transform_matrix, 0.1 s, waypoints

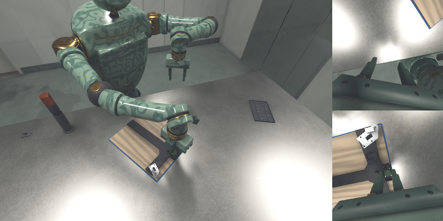R 704 -143 46, 0 -1 -100, 99 13 0, 22. L 440 130 122, 0 0 -100, -77 -64 0, 59. Base. Camera 923 -396 643, -50 46 -73, 68 73 0
right matrix: -0.132 0.991 0.001 0.704 0.991 0.132 -0.008 -0.143 -0.008 0.000 -1.000 0.046; gripper: 0.022
left matrix: 0.642 -0.767 0.002 0.440 -0.767 -0.642 0.000 0.130 0.001 -0.002 -1.000 0.122; gripper: 0.059
base: 0.000 0.000 0.000

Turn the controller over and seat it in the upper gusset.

right matrix: -0.132 0.991 0.004 0.704 0.991 0.132 -0.013 -0.142 -0.014 0.002 -1.000 0.038; gripper: 0.000
left matrix: 0.641 -0.768 0.002 0.441 -0.768 -0.641 -0.008 0.130 0.007 0.004 -1.000 0.122
